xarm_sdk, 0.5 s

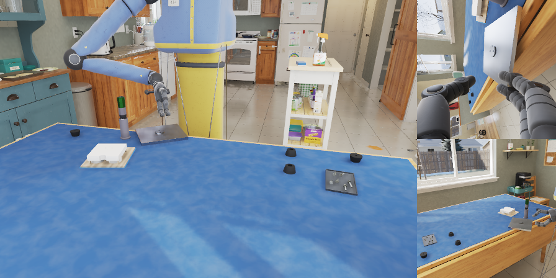R 399 -27 97, 75 52 -40, -33 -22 -92, 46, tips 0 -35 176, 15 34 178, -15 33 178. Base. Camera 1759 579 522, -89 -25 -38, -27 96 0
arm.set_servo_cartesian([398.6, -27.1, 96.7, -113.5, 0.6, -55.5])
arm.set_gripper_position(256)
arm.move_thumb(0.0, -34.7, 176.4)
arm.move_index(15.2, 34.1, 177.8)
arm.move_middle(-15.2, 33.4, 177.9)
base.move(0.0, 0.0, 0.0)

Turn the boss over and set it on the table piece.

arm.set_servo_cartesian([385.3, -30.3, 34.8, -109.9, 0.3, -54.3])
arm.set_gripper_position(247)
arm.move_thumb(0.0, -34.5, 176.4)
arm.move_index(15.2, 32.3, 178.2)
arm.move_middle(-15.2, 32.5, 178.3)
base.move(0.0, -0.2, 0.0)
